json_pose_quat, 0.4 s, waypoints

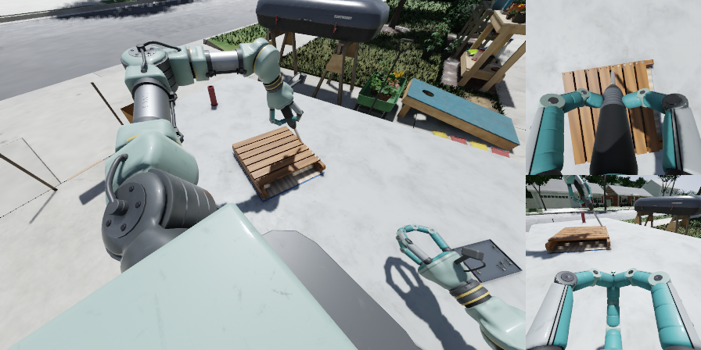R 501 -39 869, 33 93 -14, 79 -36 -50, 0, tips 0 -8 133, 6 4 133, -6 3 132. L 529 444 970, 43 -16 -89, 12 -96 24, 27, tips 0 22 132, 19 -12 133, -18 -11 132. Base. Head 50 50. Camera 74 60 1351, 41 49 -77, 77 -64 0
{"right": {"position": [0.501, -0.039, 0.869], "rotation": [0.504, -0.709, -0.259, -0.420], "gripper": 0.000, "thumb": [0.000, -0.008, 0.133], "index": [0.006, 0.004, 0.133], "middle": [-0.006, 0.003, 0.132]}, "left": {"position": [0.529, 0.444, 0.970], "rotation": [0.103, 0.968, 0.084, 0.212], "gripper": 0.027, "thumb": [0.000, 0.022, 0.132], "index": [0.019, -0.012, 0.133], "middle": [-0.018, -0.011, 0.132]}, "base": [0.000, 0.000, 0.000], "head": [0.874, 0.881]}

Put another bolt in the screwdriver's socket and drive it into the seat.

{"right": {"thumb": [0.000, -0.004, 0.130], "index": [0.001, 0.001, 0.129], "middle": [-0.001, 0.000, 0.129]}, "left": {"position": [0.534, 0.443, 0.967], "rotation": [0.107, 0.966, 0.083, 0.219], "gripper": 0.012, "thumb": [0.001, 0.005, 0.120], "index": [-0.002, 0.004, 0.114], "middle": [-0.004, -0.003, 0.123]}, "head": [0.872, 0.881]}
